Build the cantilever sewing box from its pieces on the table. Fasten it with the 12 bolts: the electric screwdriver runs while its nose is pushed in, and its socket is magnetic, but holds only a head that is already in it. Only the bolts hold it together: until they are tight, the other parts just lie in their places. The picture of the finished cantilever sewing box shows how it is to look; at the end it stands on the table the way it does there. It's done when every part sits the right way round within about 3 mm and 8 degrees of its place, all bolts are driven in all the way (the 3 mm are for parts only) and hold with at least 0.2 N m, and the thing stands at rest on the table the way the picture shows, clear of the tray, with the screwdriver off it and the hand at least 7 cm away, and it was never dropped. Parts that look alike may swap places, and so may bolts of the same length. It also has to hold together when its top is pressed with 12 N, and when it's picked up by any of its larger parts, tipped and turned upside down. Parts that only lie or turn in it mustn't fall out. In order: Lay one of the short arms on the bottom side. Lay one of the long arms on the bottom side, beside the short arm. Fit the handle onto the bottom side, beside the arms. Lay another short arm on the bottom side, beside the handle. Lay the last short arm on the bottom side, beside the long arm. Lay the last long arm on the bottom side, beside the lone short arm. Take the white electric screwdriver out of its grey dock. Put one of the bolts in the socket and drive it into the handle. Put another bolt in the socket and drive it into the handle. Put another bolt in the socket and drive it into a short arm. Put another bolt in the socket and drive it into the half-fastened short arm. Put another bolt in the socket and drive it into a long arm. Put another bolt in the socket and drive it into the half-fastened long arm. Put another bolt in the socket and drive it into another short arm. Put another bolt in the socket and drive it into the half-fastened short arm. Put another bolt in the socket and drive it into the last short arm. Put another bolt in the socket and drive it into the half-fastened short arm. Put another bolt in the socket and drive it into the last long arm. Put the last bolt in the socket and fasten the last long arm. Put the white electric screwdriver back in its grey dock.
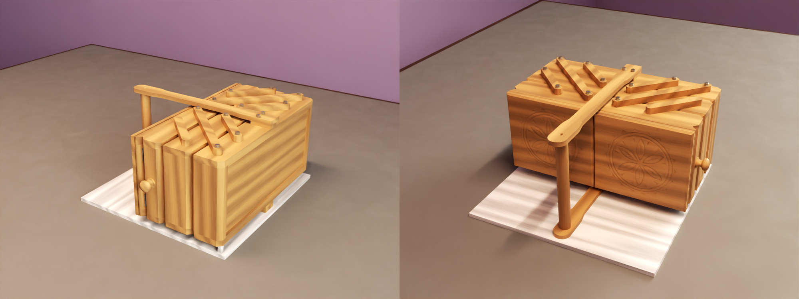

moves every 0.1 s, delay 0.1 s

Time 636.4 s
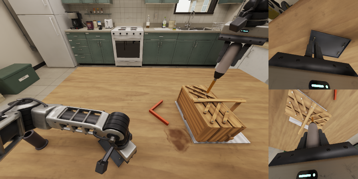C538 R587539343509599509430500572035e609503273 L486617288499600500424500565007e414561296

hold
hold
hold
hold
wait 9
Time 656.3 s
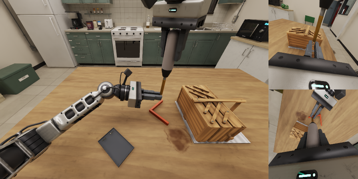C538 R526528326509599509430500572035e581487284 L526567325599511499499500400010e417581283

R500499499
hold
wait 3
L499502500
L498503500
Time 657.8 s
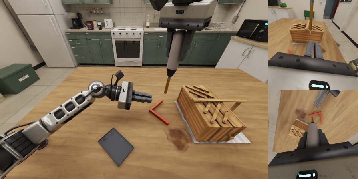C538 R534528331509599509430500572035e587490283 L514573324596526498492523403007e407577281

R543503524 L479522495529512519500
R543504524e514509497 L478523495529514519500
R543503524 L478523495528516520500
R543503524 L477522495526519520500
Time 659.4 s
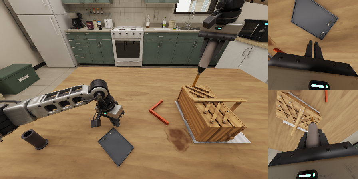C538 R575539355509599509430500572035e597501285 L475609316511599499415510551007e402559290

L490518497502513509500
L495515498501507505500
L498511500500503502500
L500507500
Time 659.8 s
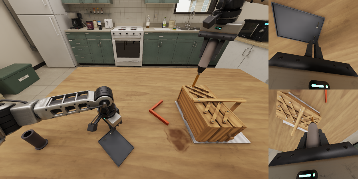C538 R575539355509599509430500572035e596501285 L471616315500600500424500565007e403560290

L500504500
hold
hold
hold
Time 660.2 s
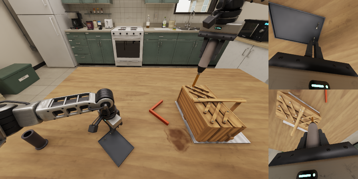C538 R575539355509599509430500572035e596501285 L471617316500600500425500566007e404560290

hold
hold
hold
hold
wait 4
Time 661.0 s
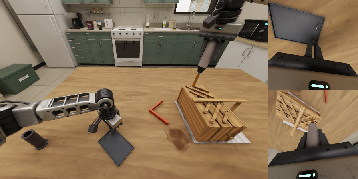C538 R575539355509599509430500572035e596501285 L471617316500600500424500566007e403560290

hold
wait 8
R500500499 L500501499
R499501499 L499502498
R499503500 L499503497
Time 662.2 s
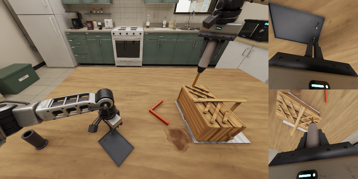C538 R575539354509599509430500572035e597501284 L471617315500600500425500566007e403560290

R499504500 L499503497
R500504500 L499503498
R500503499 L499502499
R500502499 L500502499
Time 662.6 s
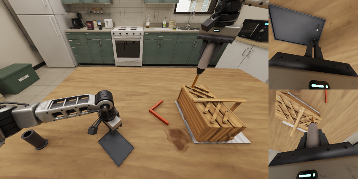C538 R575541355509599509430500572035e597502285 L471619314500600500424500566007e403561290

R500501499 L500502500
R500501500 L500502500
hold
R500500500 L500502500
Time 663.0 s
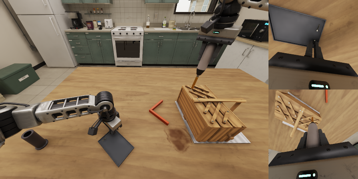C538 R575542355509599509430500572035e598503285 L471619314500600500425500566007e403561289

R500500500 L500502500
R500501500 L500502500
R500501499e500497499 L500502500
R500501499
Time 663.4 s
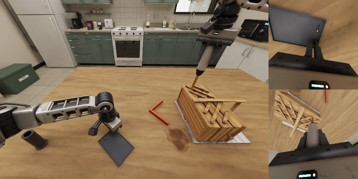C538 R575543355509599509430500572035e598503284 L471620314500600500424500566007e403561289

hold
hold
L500501499500500500493
hold
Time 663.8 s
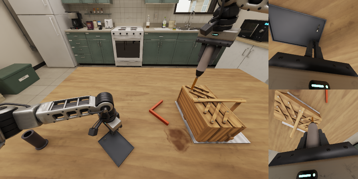C538 R575544355509599509430500572035e598502284 L471620314500600500424500566007e403561289

hold
hold
hold
hold
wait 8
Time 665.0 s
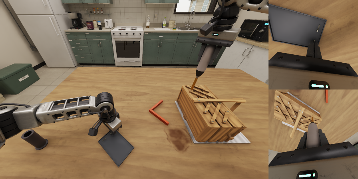C538 R575544355509599509430500572035e598502284 L471620314500600500424500566001e403561289

hold
R500500500
R500501500 L500500500
R500503500 L500497500
R500504500 L501492500500499499500
R499504500 L504487500500495497500
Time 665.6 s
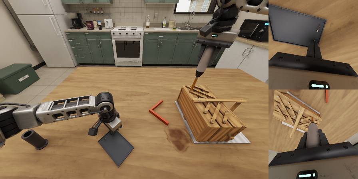C538 R575545355509599509430500572035e598503284 L471619314500600500424500565001e403561290

R499505500 L508484501499491494500
R500507500 L513483503498485491500
L519482503497479487500
L523481503495474483500
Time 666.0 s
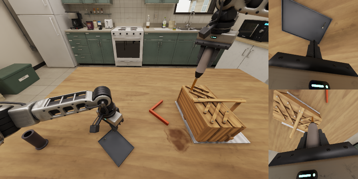C538 R575546355509599509430500572035e599503284 L476612315513599499413512548001e402561289

R500504500 L526480504493472481500
L528480505490471481500
L528481505488471481500
L528481505486471480500
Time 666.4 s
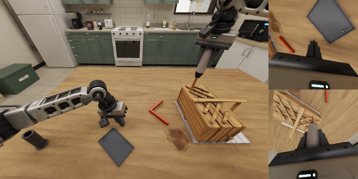C538 R575546355509599509430500572035e599503284 L488603317541591498409541505001e401564287

L527480505484472480500
R500505500 L528478505482473480500
L528478505480475480500
L527478505478477480500
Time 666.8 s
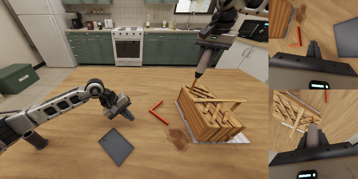C538 R575546355509599509430500572035e599504284 L499594319566575498431560458001e402569285

L526478505476478480500
L526478505475480481500
L525479505474482481500
L524478505473484481500
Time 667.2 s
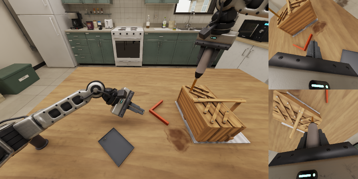C538 R575546355509599509430500572035e599504284 L510585321586552497466552421001e406575283

L524478504472486481500
L524478504472488481500
R500505500 L523479504472491482500
L519481504476493485500
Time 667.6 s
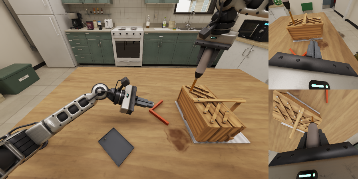C538 R575546355509599509430500572035e599504284 L520576323597525497492520402001e413582281

L514486504482495489500
L509491502488497492500
L505495501493499495500
hold
